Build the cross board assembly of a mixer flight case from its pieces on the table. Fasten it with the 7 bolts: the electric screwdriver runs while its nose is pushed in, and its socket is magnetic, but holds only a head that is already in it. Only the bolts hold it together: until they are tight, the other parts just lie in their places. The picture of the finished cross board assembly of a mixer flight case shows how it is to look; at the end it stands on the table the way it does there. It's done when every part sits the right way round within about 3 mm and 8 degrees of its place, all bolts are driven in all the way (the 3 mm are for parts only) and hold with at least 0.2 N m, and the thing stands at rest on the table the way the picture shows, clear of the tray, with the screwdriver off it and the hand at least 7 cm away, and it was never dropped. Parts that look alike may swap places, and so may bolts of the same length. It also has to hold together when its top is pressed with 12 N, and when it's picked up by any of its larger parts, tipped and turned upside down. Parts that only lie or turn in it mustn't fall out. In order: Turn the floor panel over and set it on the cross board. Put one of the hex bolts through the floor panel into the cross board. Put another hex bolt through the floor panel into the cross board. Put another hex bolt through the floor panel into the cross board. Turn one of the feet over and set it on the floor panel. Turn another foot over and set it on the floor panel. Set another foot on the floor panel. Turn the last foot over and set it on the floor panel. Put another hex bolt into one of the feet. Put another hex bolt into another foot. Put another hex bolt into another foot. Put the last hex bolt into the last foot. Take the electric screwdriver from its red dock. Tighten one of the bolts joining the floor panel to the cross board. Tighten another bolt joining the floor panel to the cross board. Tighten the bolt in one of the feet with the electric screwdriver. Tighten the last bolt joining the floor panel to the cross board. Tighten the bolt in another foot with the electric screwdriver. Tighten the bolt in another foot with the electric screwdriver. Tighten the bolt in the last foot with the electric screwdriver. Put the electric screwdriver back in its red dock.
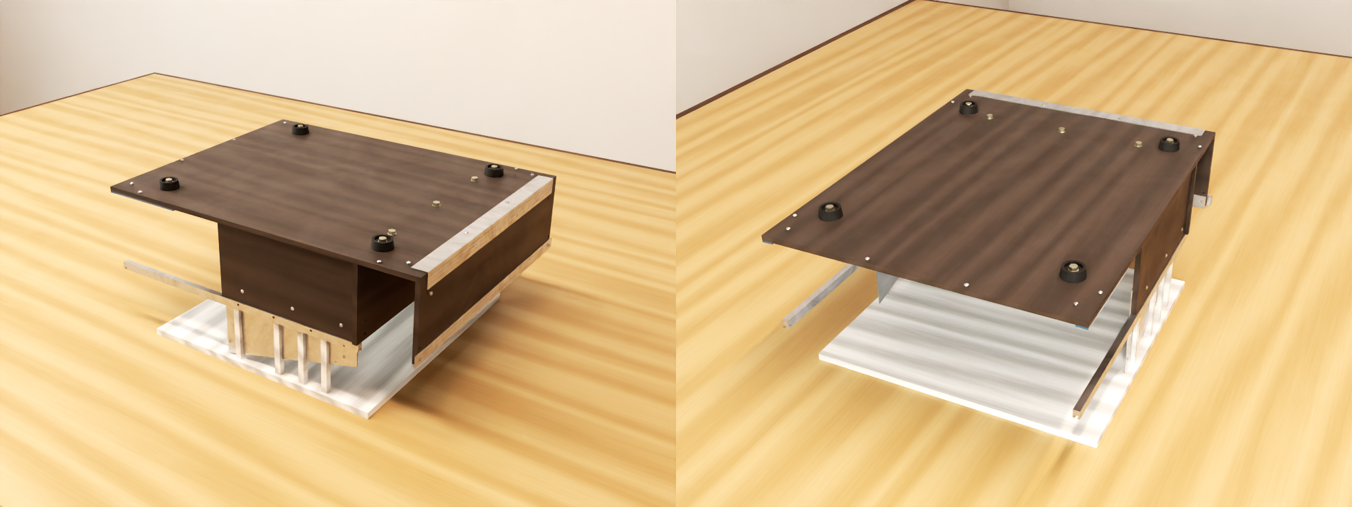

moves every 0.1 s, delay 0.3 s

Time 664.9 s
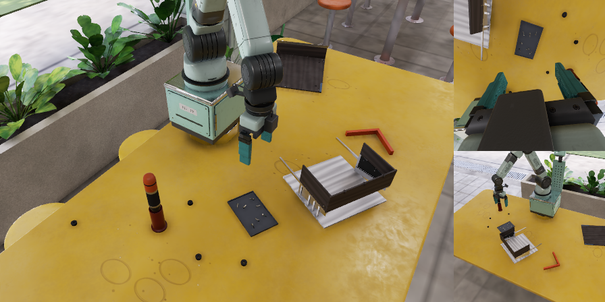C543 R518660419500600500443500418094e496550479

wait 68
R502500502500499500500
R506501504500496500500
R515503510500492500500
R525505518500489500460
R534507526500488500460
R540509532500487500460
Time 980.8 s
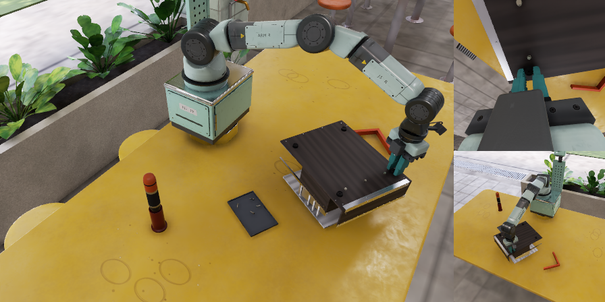C543 R623692431500600501457499590016e561608479

hold
hold
hold
hold
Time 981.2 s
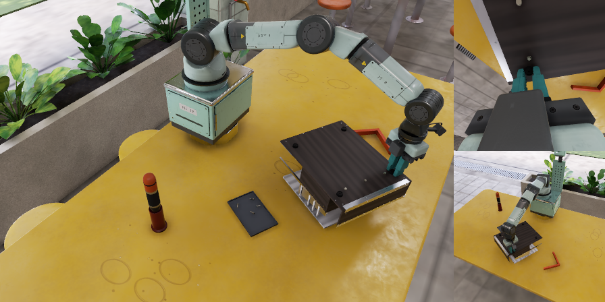C543 R623692431500600501457499590016e562608479

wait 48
R500500500500500500515
R500500500500500500509
hold
hold
R499497500
R499490500500499500500
R494480500500496499500
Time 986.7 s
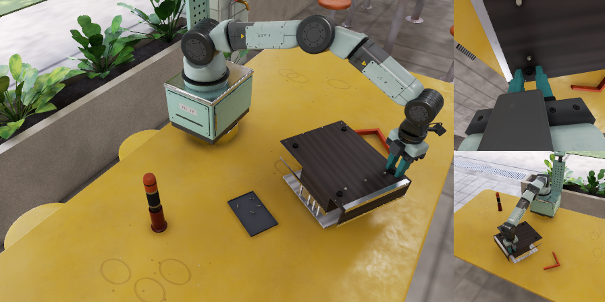C543 R623692431500600501457499590025e561608479

R485470500501493499500
R473468500502490498500
R460472499502487497500
R450482500502485497500
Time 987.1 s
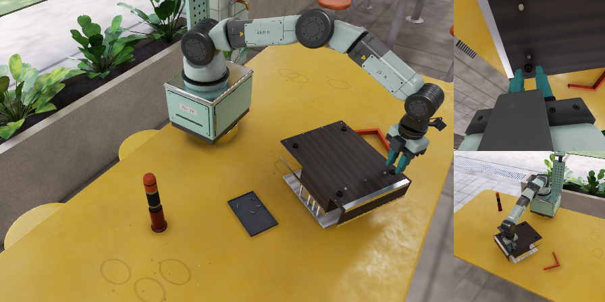C543 R621687431501600501454500589025e561605479

R445490500502485498500
R444498500502486498500
R443503500502487498500
R445506500502487498500
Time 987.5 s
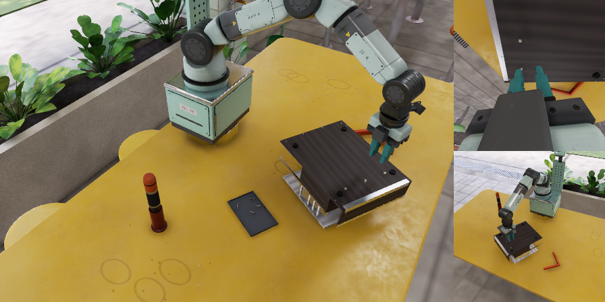C543 R604677431505600504438500579025e551585480

R444508500503487499500
R444511500503488499500
R445513500502488499500
R446516499502488499500
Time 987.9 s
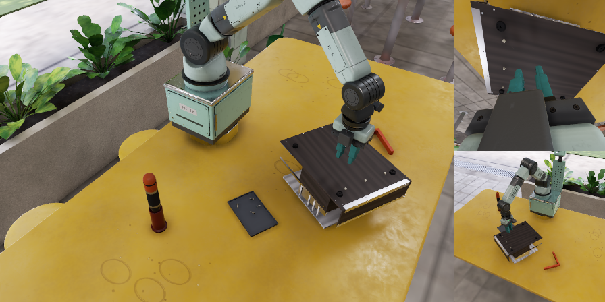C543 R581678431507599507424500565025e538572478

R446517500503488499500
R446519500503488499500
R446520500502488499500
R448523500502488499500
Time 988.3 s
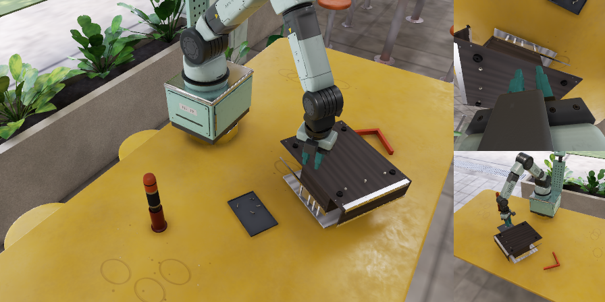C543 R558684430507599512414500551025e527566472

R450525500503488499500
R451528500503488499500
R451531500503488499500
R457533500503488500500
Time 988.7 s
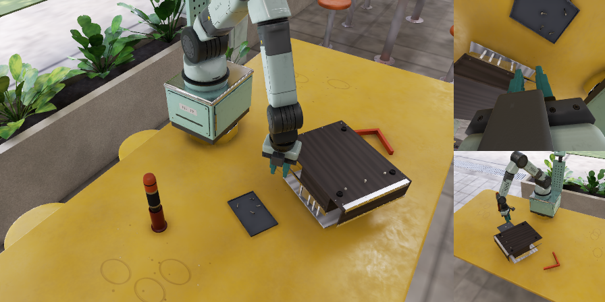C543 R536693430506598516407500536025e516567463

R461536500503489500500
R470536500502490500500
R479533500501492500500
R488526500501494500500
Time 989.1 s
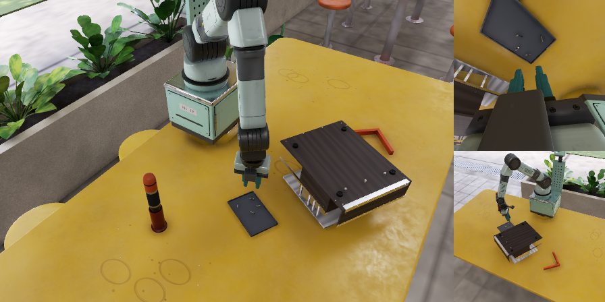C543 R517706430504598522402500519025e507573451

R494517500501496500500
R497510500
hold
hold
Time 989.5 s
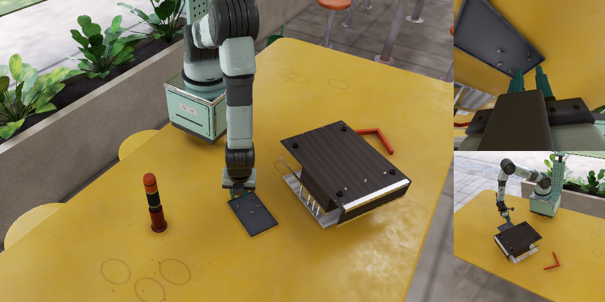C543 R509719430502597524400500508025e503584442

hold
hold
hold
hold
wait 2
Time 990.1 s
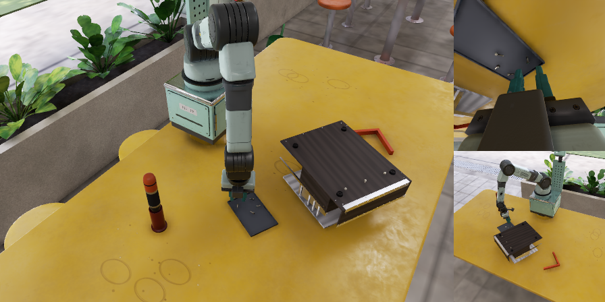C543 R508721430501597524400500507025e503586440

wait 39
R500501500500500500490
R500505500
R500509500
R500511500
R500511500
R500508500
R500505500
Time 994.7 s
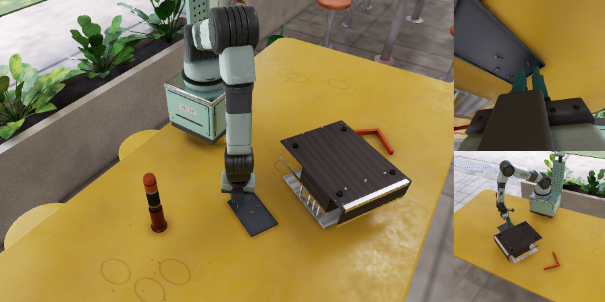C543 R508723430501597524400500507015e503588440

hold
hold
hold
R501500500500501500485
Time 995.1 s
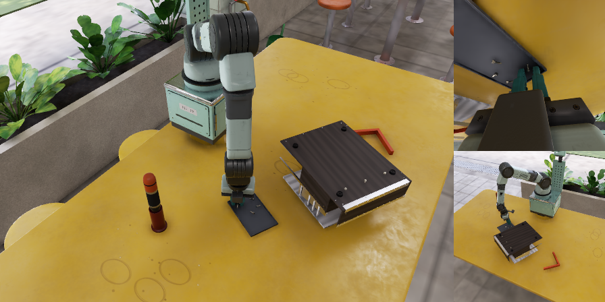C543 R508726430501597524400500507015e503591438

hold
hold
hold
hold
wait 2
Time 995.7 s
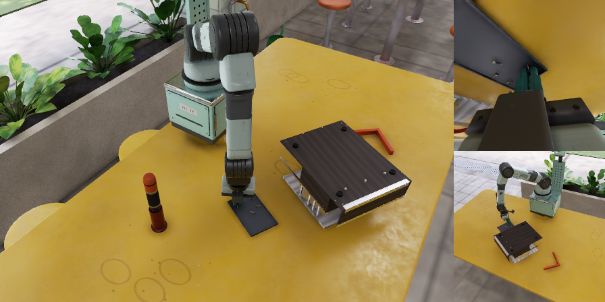C543 R509726430502597524400500508006e503591438

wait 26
R500498501
R500493501501500500500
R501487502503501499500
R504481504507502499500
R508476507511504498500
R513473510515506498500
